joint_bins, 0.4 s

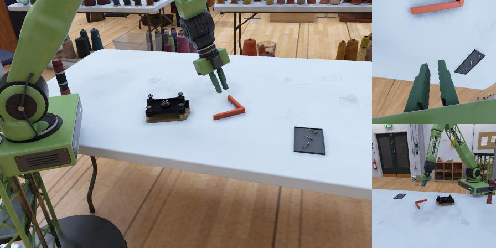R joints -8 32 133 -92 16 -8, 690 23 144, 29 -24 -93, 93 30 21, 16. Torso joints 616. Base. Camera 382 -969 653, 14 84 -52, 98 -21 -7

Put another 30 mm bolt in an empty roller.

127 140 105 173 175 119 40 128 128 128 128
